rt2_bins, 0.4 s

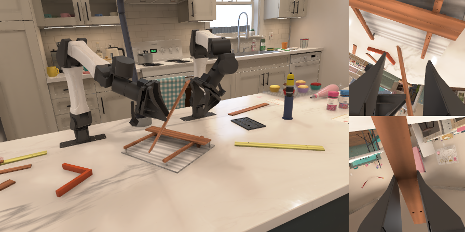R 467 -49 174, 65 67 -36, -68 73 12, 26. L 376 135 146, -4 -66 -75, 93 26 -27, 53. Camera 1168 -317 412, -88 38 -30, 41 91 -7

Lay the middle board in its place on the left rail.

0 72 151 158 152 71 167 202 115 89 147 89 84 73 102
